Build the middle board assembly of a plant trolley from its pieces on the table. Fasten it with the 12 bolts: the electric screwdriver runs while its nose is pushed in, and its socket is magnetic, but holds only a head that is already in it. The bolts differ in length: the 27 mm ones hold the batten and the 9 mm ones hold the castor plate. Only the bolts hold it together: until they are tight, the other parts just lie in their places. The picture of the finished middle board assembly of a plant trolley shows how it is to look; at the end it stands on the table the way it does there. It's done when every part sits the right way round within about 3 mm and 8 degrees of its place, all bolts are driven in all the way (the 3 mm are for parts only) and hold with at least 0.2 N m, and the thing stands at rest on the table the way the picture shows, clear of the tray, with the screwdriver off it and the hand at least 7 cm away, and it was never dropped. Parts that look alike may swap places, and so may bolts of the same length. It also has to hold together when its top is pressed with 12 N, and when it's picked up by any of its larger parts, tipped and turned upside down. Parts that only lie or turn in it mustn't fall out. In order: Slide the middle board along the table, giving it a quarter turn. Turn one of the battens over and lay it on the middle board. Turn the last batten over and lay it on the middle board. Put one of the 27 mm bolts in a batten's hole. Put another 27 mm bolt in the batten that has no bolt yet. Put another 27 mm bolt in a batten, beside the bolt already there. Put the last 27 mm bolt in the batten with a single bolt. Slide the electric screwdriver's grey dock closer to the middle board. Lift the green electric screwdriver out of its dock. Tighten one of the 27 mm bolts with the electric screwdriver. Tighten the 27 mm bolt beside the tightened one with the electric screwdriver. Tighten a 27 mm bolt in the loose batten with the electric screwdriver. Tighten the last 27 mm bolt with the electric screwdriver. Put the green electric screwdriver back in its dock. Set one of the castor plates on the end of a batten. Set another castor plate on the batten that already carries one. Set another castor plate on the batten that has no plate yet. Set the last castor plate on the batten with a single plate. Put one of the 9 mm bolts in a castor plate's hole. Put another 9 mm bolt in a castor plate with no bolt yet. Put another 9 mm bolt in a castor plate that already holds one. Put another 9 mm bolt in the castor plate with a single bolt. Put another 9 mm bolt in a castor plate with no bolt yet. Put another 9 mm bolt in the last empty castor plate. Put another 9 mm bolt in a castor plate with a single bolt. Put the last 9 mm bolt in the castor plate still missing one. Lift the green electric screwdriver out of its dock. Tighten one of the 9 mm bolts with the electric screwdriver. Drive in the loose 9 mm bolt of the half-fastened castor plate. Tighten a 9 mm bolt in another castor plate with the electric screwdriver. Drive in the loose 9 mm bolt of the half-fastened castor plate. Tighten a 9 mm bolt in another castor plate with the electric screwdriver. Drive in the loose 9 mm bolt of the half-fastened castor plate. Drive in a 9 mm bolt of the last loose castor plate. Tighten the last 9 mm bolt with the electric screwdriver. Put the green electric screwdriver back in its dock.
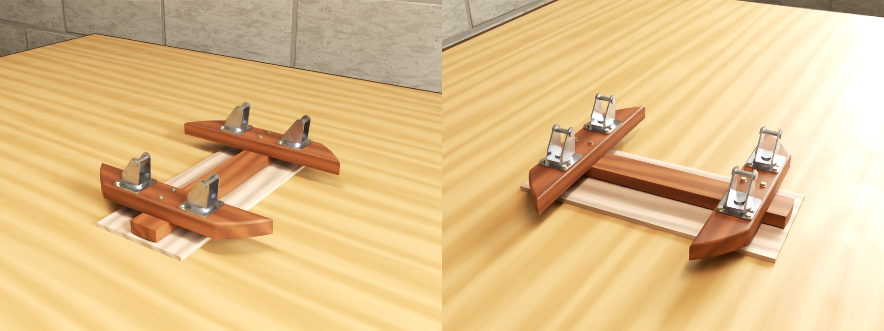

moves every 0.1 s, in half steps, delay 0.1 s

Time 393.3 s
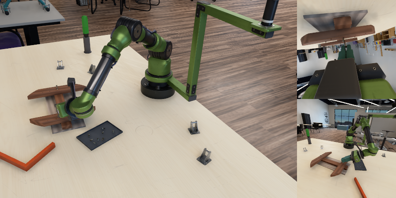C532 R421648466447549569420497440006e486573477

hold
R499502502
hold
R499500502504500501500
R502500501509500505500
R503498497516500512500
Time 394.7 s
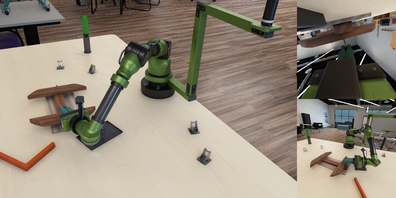C532 R422648464440511579420498439006e493592465

hold
hold
hold
hold
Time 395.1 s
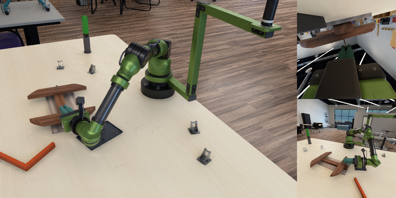C532 R422648463439510579421498439006e493592465

hold
R500500500502500501500
R501504498505500504500
R501508498
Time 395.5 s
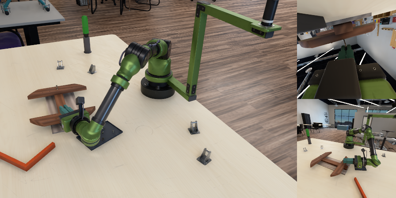C532 R422648463439510579421498439006e493592465

R500514500503500503500
R499516502
R500514500
R499510502
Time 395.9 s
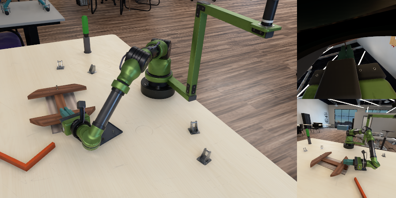C532 R423651463439507579421497439006e494596464

R499508502
R499504502500500500514
R499502502500500500507
hold
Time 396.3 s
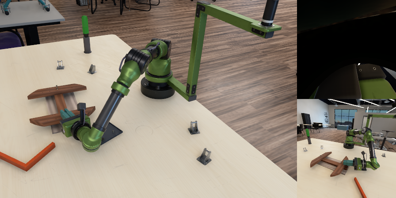C532 R423652463439507579421497439006e493597464

hold
hold
hold
hold
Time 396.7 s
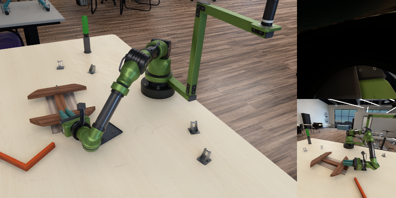C532 R422653464439507579421497439013e493597464

hold
hold
hold
hold
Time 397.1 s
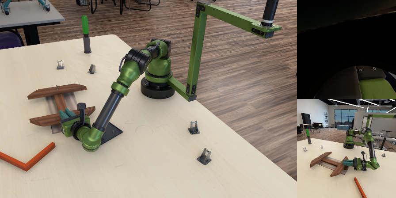C532 R422653463439507579421497439013e493597464

hold
hold
hold
hold
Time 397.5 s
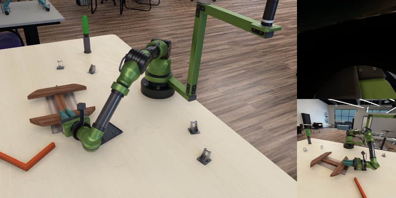C532 R422652463439507579421497439013e493597464

hold
hold
hold
hold
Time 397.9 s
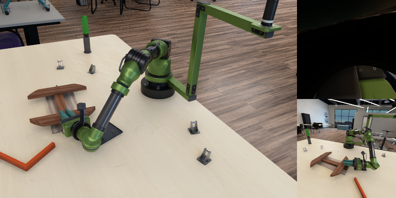C532 R422652463439507579421497439013e493597464

hold
hold
hold
hold
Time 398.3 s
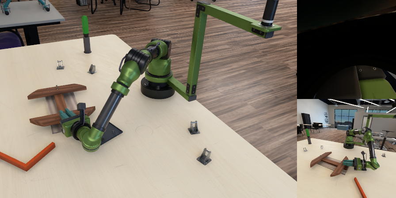C532 R422653463439507579421497439013e493597464

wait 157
R501498498
R505496494
R509488489e502494501
R511472488
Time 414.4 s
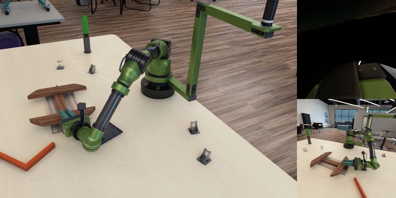C532 R423652463439507579421497439013e494597463

R505458494498502499540
R495454512500506497540
R485460535498512496540
R474472560495516496540
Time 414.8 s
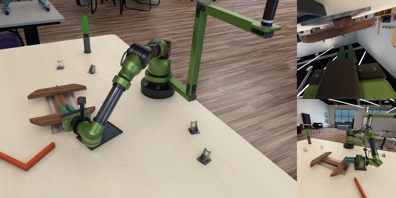C532 R424644462441508580419498441013e494591465

R465482576495518496540
R462490586494520495540
R460494590494522495540
R462494595493522496540
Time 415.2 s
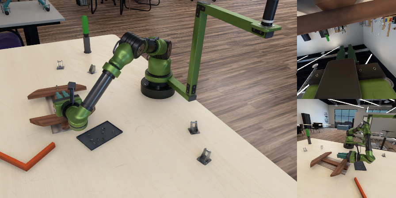C532 R417640478452513587412499452013e487584470

R464492599493522496540e450472544
R467494598493520496538
R468496600493520496500
R471498600493520496500
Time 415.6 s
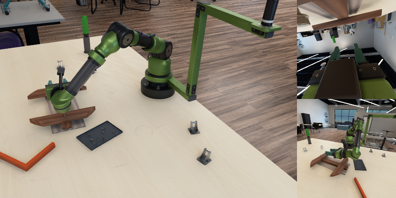C532 R409638499468519593406500467053e477578479

R474500599494520498500
R477500599494520498500
R477498599491520498500
R478500598491518498500
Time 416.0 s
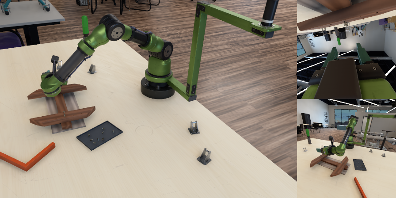C532 R403638522483524596402501482062e469575489

R482502599493518499500
R485504602493518499500
R487504603493518499500e465498557
R490504603493518499500
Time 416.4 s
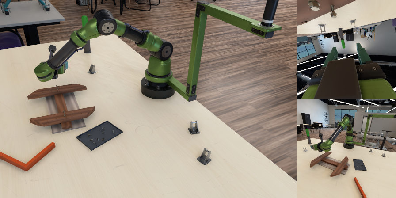C532 R399639544497530595400501496062e461574499

R490506603494518500500
R492508603493518502500
R495510602493518502500
R497512601493518502500
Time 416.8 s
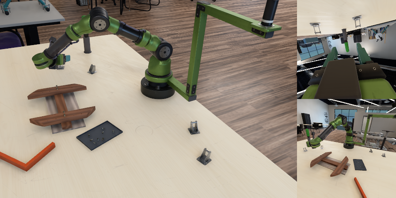C532 R397640567510535593401501511062e454575511

R499512601493518502500
R503512599493518502500
R505510600493516502500
R508510600493516502500
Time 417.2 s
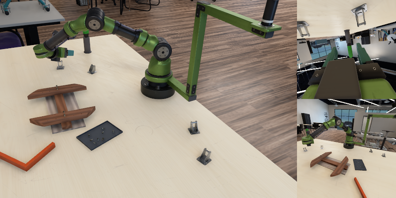C532 R397643589523540589403501525062e449580524

R512510601493518502500
R513510600495518503500
R513512600495518503500
R515514598495516503500
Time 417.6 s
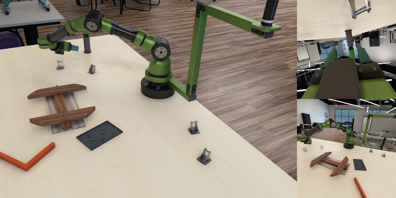C532 R399645611534545583407501538062e445586538

R519514597495516503500
R521518588496514505500
R523522579497512503500
R523526565499508502500
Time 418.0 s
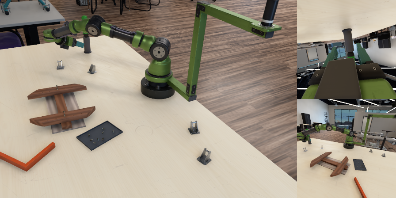C532 R403648632543549576413500549062e444596554

R520528550499504502500
R513522530
R507514517
hold
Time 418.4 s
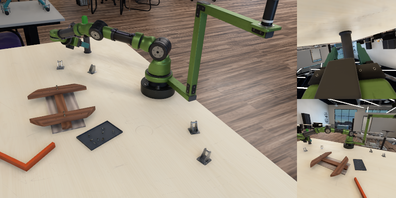C532 R408654643546550573415500553062e445603563

hold
R500500500
hold
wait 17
R502504504
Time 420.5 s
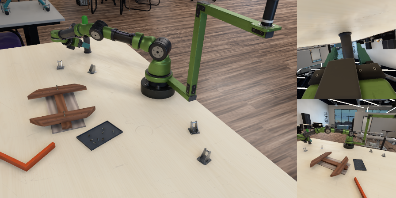C532 R408655644546550573415500553062e445604563

R503508508
R508516515
R511522518
R514524520
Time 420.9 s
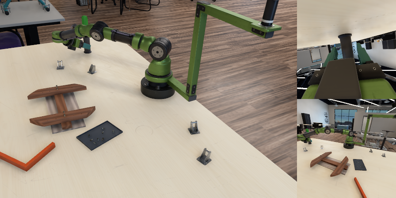C532 R409657646546550573415500553062e446605564

R514522523
R513520522
R508516518
R508510512
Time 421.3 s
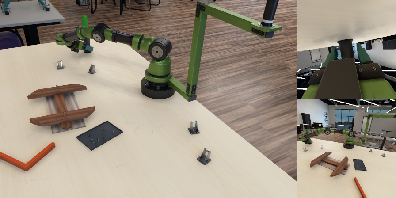C532 R412662651546550573415500553062e447608567

R505506507
hold
R500500500
R500500500500500500460
R500500500500500500460
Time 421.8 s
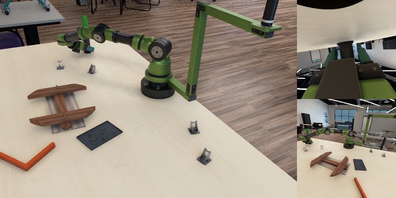C532 R413663652546550573415500553062e447609568

R500500500500500500460
hold
R500500500500500500460
R499500502500500500490
R499500502500500500490
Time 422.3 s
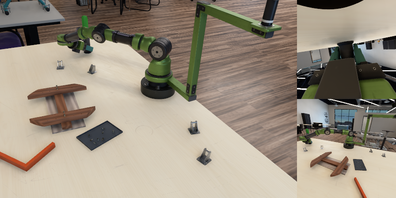C532 R413663652546550573415500553044e447609568

R499500502500500500490
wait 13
R500498500
R501496498
R505494497
R510490495
R512488492
R515486492
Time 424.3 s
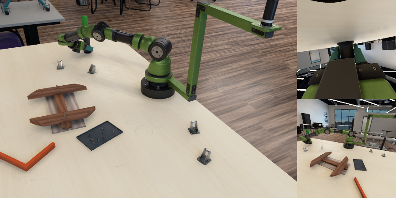C532 R413663652545551574414501552044e447607567

R519486490
R521484489e504462493
R521484489
R522484490
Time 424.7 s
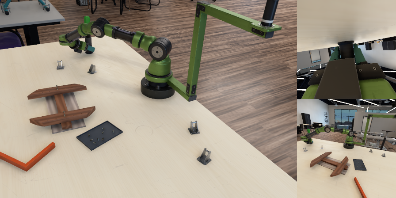C532 R416663650545551573415501552044e447601566

R523484489
R523484489
R523482489
R523482489
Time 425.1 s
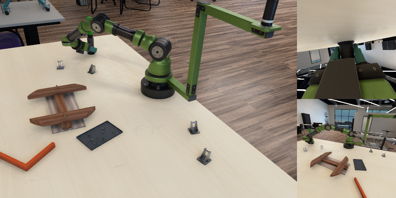C532 R420662647545551573414501552044e447595564

R525482487
R525482487
R525480490
R525480490
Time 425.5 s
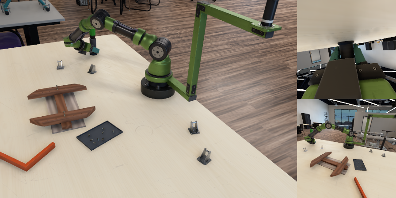C532 R424662645545551573415501552044e448590561

R525478490
R523478489
R522478490
R522478490
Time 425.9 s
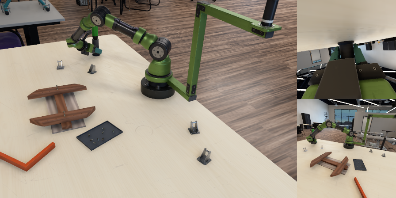C532 R429663642545551573415501552044e449586559

R522476490
R522476490
R521478492
R524480491
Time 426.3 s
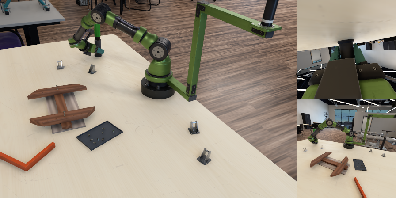C532 R432662639545551573415501552044e450582557

R525482490
R522482490
R522482490
R522482490
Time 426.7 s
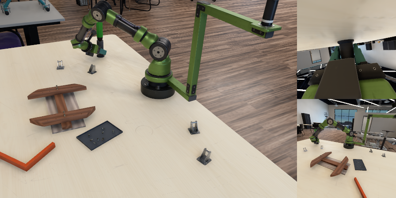C532 R436662637545551573414501552044e451579556

R515484495
R504486501
R499488504
R498490506
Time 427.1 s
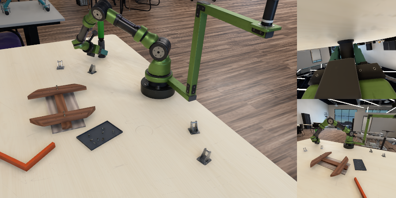C532 R438662636545551573415501552044e451578555

hold
R498492506502502501518
hold
hold
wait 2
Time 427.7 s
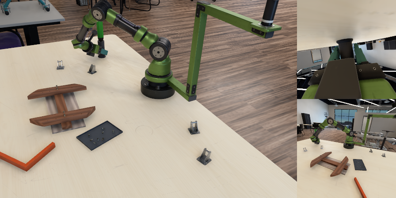C532 R437661637546551573415500553055e451578555

hold
hold
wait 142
R498498499
R495494493
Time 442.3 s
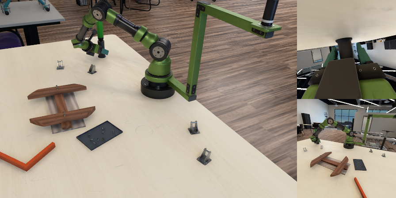C532 R437661637546551573415500553062e451578555

R488488484
R481480473500500500504
R477470466498502506500
R475462465492504512500
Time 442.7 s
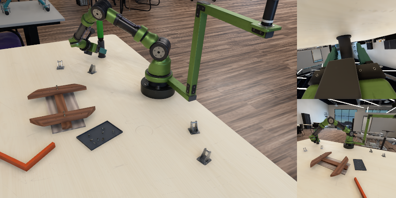C532 R434657632546551573415500553062e451577553

R475452470483508522500
R477442480473512537500
R478430489463520548500
R478420494457526552500
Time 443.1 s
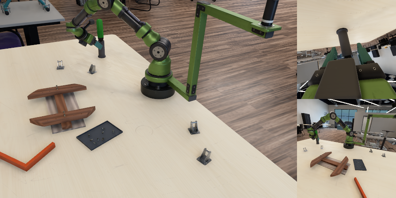C532 R429646627537571560421491560066e459566553

R479418497452528551500
R477418499449530549500e539480532
R482428500452530543500e517498523
R490442502458526535500e509506526
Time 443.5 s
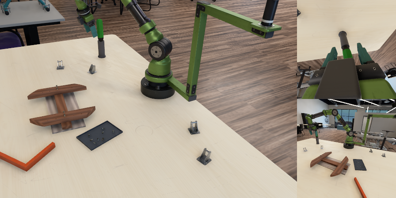C532 R424628626515596524441489580066e472556561

R503466508468520525500
R514488512477512514500e504508520
R518502510488506508500
R516508506e497502497
